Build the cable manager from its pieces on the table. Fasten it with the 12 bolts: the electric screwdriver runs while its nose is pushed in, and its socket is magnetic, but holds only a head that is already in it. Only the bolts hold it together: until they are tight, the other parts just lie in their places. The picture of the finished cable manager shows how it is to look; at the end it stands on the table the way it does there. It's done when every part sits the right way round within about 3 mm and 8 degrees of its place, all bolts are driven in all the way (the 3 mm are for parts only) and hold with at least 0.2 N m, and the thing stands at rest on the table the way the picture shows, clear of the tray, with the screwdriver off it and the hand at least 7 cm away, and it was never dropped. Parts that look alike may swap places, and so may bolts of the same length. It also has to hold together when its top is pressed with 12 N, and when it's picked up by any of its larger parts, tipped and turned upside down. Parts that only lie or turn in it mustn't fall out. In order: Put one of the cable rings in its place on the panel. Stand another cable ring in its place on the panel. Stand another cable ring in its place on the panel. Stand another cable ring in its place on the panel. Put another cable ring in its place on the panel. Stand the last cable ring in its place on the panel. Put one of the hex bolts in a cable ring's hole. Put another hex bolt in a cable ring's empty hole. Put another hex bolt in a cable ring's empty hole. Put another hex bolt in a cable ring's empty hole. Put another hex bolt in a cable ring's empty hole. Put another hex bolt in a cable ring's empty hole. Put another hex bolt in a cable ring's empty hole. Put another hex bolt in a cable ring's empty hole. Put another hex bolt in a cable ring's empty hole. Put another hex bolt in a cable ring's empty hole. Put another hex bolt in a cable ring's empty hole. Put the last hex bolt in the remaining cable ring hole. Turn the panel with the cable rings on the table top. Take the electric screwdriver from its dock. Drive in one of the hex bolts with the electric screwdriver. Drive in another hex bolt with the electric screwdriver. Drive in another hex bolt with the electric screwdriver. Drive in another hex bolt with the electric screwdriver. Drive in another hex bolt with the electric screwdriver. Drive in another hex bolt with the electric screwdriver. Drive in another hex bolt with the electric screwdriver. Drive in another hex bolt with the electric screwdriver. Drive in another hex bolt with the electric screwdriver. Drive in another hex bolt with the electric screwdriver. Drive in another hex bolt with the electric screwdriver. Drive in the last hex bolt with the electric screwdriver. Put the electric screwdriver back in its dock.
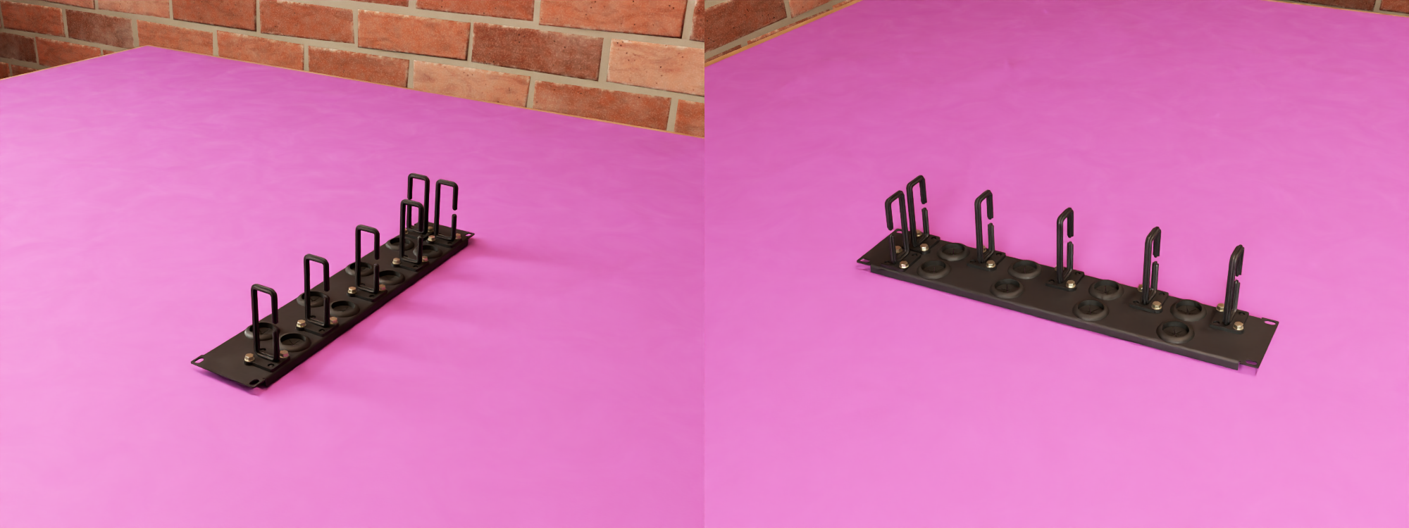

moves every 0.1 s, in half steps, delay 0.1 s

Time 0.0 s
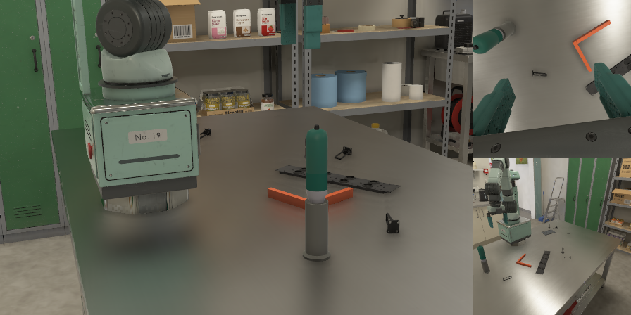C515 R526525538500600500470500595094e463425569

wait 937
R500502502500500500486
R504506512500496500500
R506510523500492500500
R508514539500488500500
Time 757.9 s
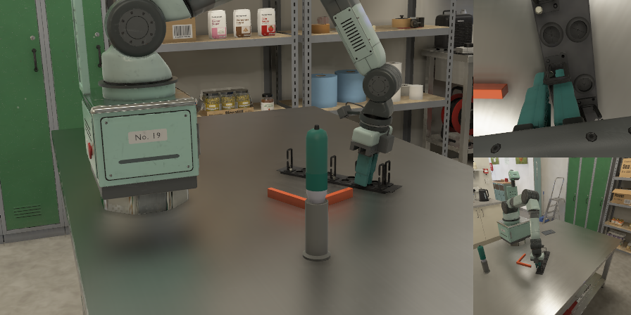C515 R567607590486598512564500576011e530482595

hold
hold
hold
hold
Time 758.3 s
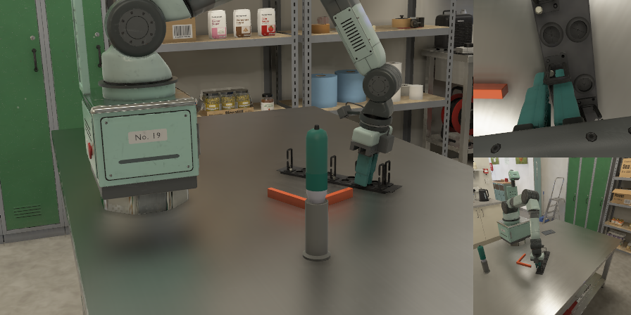C515 R567607590486598512564500576011e530482595

hold
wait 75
R500498500
R502494500
R504482497
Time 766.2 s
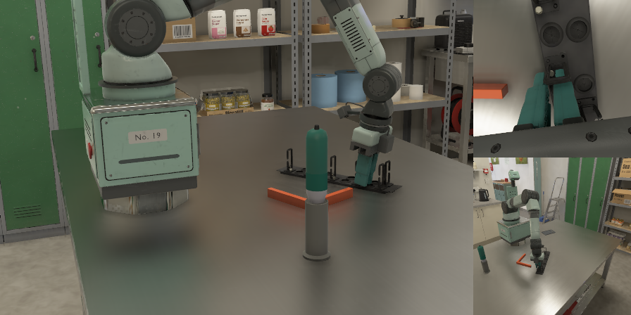C515 R567607590486598512564500576011e530482595

R507466495
R509448493
R511432490
R507424491500502500500
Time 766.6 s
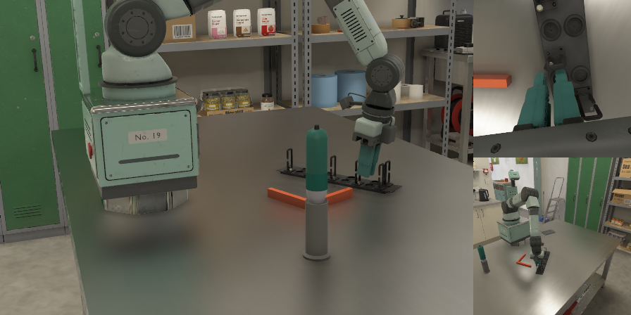C515 R568600589487598512564500576011e528477595

R504428497500508502500
R497438507502516502500
R487456518502528502500
R475476532503540504500
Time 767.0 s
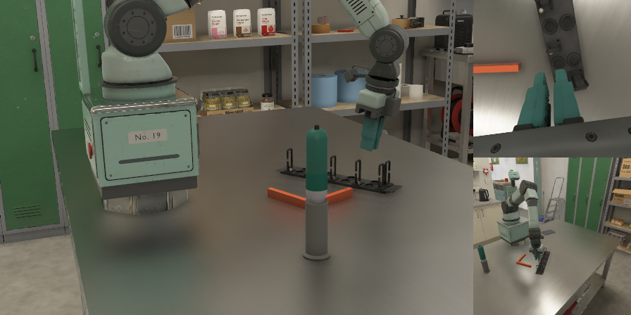C515 R568584589487598514571499570011e521465595

R464496544505550505500
R455508551505558505500
R450512560505562507500
R451512562507564509500
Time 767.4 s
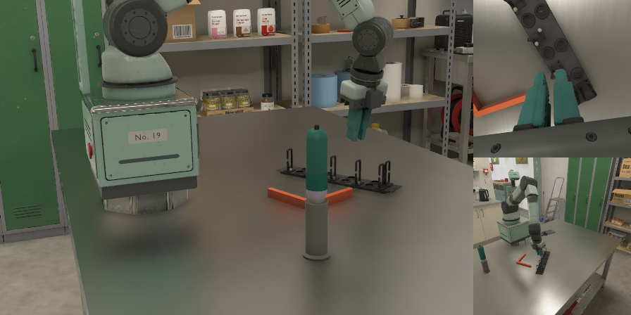C515 R560583599490597521592501538011e517461600

R453512564508562511500
R453512566508560513500
R454512572508562513500
R459512577508560515500
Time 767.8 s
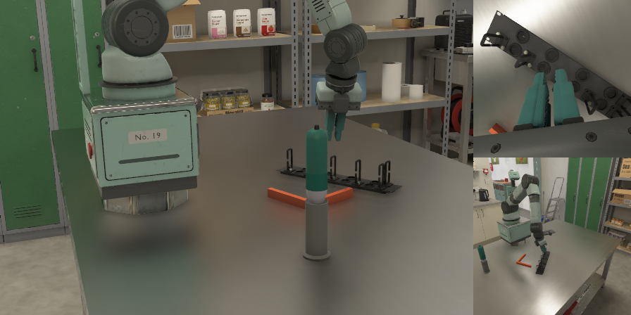C515 R550586613494595530599508493011e513458604

R463512587511560517500
R467512592511560517500
R476512595511558519500
R479512600511558521500
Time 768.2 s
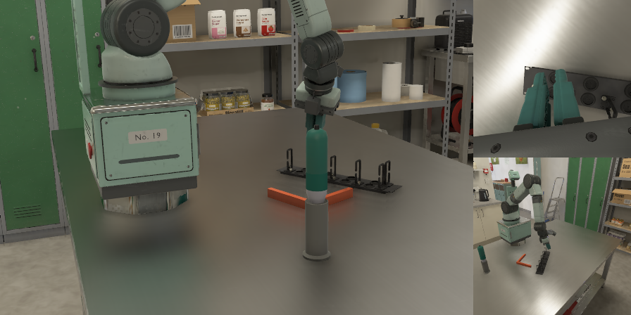C515 R543588629498593538587520456011e512459608

R480510606513558522500
R477508601513556522500
R469510602513556522500
R461510593513554522500
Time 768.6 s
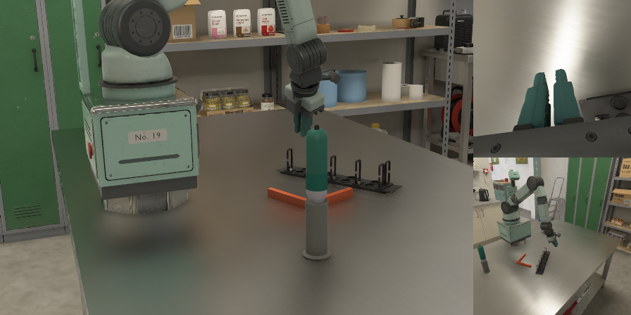C515 R538590651501589546557538427011e511462615

R450510582513548522500e482514543
R436510574513546522500
R422508571514544524500
R415506564512542523500
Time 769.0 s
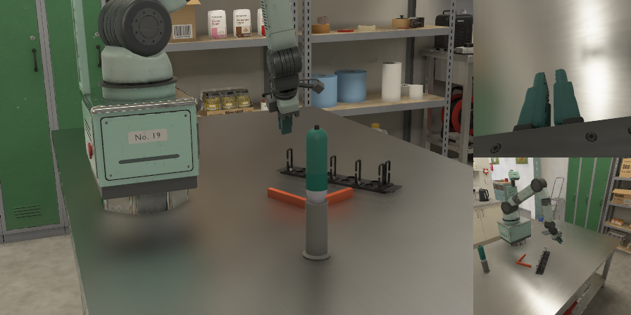C515 R525593672505584554514553416011e505465627

R410506560512540523500
R408506560514540524500
R412506560514540524500
R410506562514540526500
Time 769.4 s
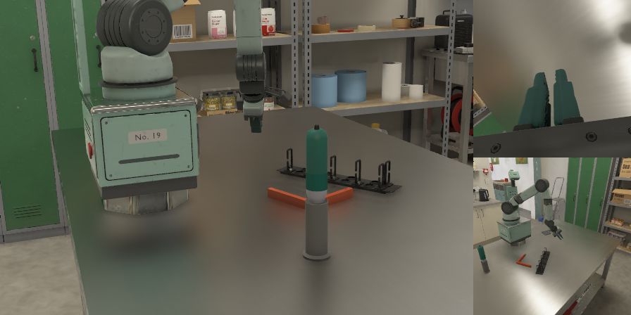C515 R508594683507580559484559421011e497466636

R416504559514538526500
R415504555514538528500
R417504551515538530500
R413506541517540532500
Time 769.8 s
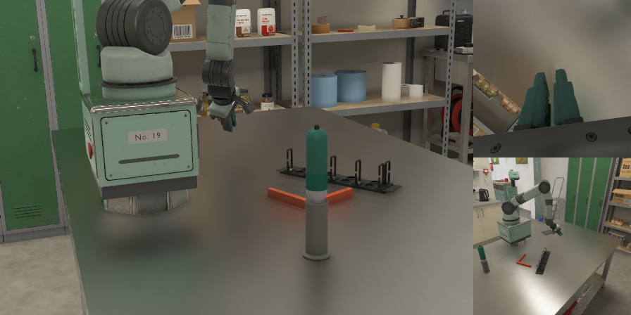C515 R487595697510575565447560440011e486471647

R413506525517542534500
R417508511520542535500
R417508500520542537500
R422508496520542539500
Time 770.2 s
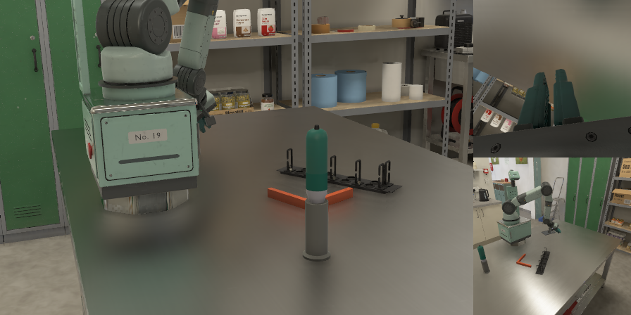C515 R469597702513569571418548469011e482479654

R422508494522542541500
R422510492522538541500
R424514491522536541500
R436516491520532535500e501580520
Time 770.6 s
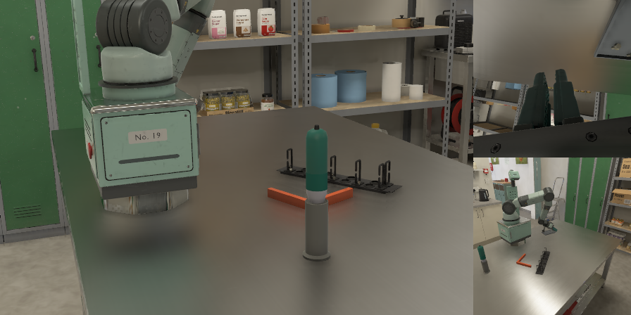C515 R454598700516562577403525499011e482489658

R448514494514524528500
R465510495511516521500
R477510497508508513500
R490508498503504506500
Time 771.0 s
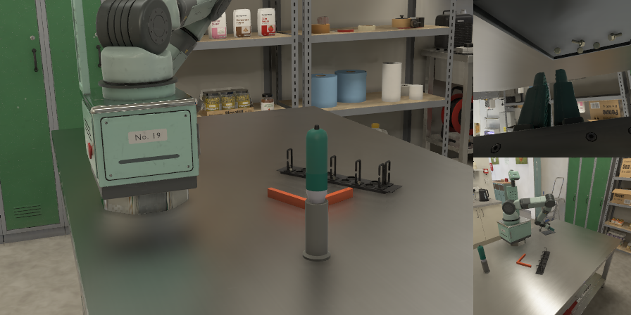C515 R442602699518557580402501521011e481505662

R496504499
hold
hold
hold
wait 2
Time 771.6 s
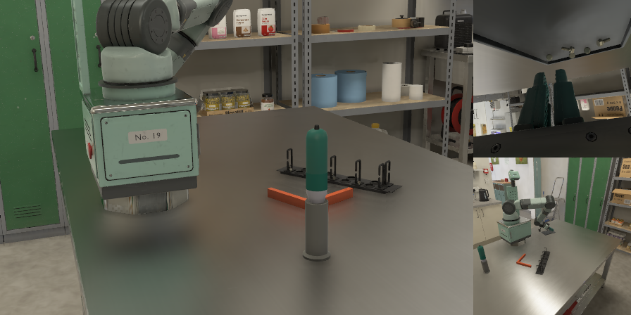C515 R441602698518556581402500521011e481506662

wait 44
R500502500
R498510498
R498516498
R498516500
R498516500
